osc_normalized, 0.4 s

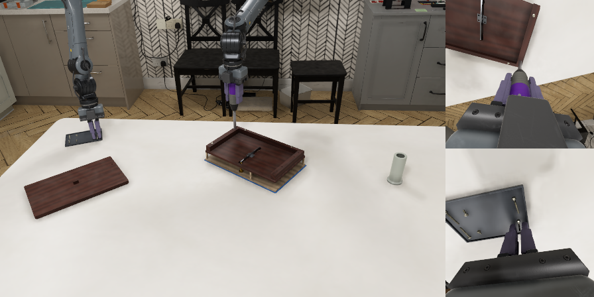R 6 -435 18, 22 2 -97, -8 100 0, 12. L 195 109 194, -1 0 -100, -73 -68 0, 35. Base. Camera 1465 -169 812, -83 15 -54, 20 98 -5

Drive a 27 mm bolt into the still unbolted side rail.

[0.000, 0.000, 0.000, 0.000, 0.000, 0.000, 0.75, 0.000, 0.000, 0.000, 0.000, 0.000, 0.000, 0.47, 0.000, 0.000, 0.000]
